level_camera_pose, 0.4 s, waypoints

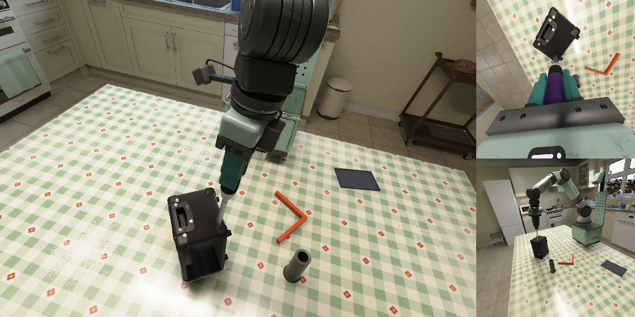R 19 289 259, -14 99 -6, 41 12 90, 30. Camera 651, 6 70 71, 100 -9 0
R505572315486599494541512590030

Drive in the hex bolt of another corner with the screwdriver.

R499572312500600500542500591000
